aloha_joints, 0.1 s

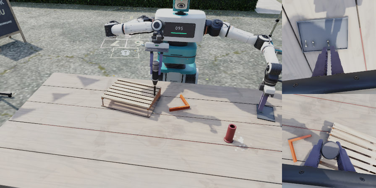R joints 97 35 -79 112 -99 97 -104, 477 -115 243, 35 0 -94, 0 -100 0, 36. L joints 57 73 -63 80 -98 84 87, 445 523 42, 1 0 -100, 99 -15 1, 9. Torso joints 319. Base. Camera 1634 -20 875, -82 -13 -56, -15 99 0
[0.999, 1.275, -1.094, 1.404, -1.712, 1.465, 1.522, 0.07, 1.696, 0.603, -1.377, 1.961, -1.727, 1.696, -1.815, 0.28, 0.319, 0.000, 0.000, 0.000]

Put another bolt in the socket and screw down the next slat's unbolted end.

[1.001, 1.274, -1.094, 1.402, -1.713, 1.467, 1.522, 0.08, 1.690, 0.607, -1.382, 1.965, -1.734, 1.689, -1.814, 0.16, 0.318, 0.000, 0.000, 0.000]
